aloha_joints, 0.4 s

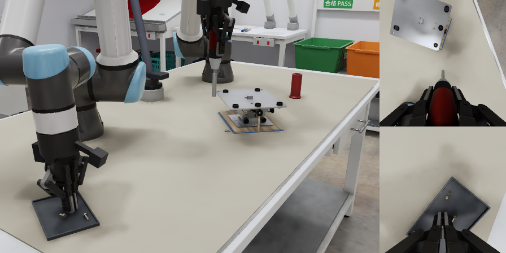R joints -63 12 131 143 86 -75, 388 -731 30, 6 1 -100, 22 -98 0, 3. L joints 50 35 54 89 89 113, 425 -235 271, -2 1 -100, 88 -47 -2, 38. Camera 962 -1166 433, -52 78 -34, 83 56 0
[0.881, 0.616, 0.949, 1.562, 1.561, 1.965, 0.44, -1.093, 0.202, 2.282, 2.501, 1.503, -1.314, 0.03]

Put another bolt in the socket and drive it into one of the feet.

[0.881, 0.616, 0.978, 1.591, 1.561, 1.965, 0.33, -1.073, 0.137, 2.251, 2.364, 1.507, -1.259, 0.00]
